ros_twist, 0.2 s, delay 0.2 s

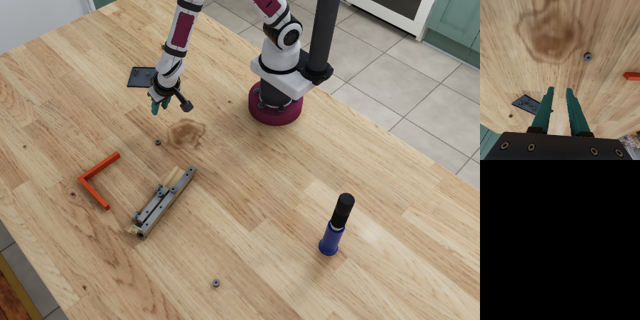R 304 -184 74, 0 -42 -91, 100 -1 1, 25. Camera 710 585 940, -41 -43 -80, -72 69 0

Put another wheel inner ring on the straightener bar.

twist: {linear: {x: -0.142, y: -0.183, z: 0.002}, angular: {x: 0.02, y: -0.02, z: -0.33}}
gripper: {position: 0.025}
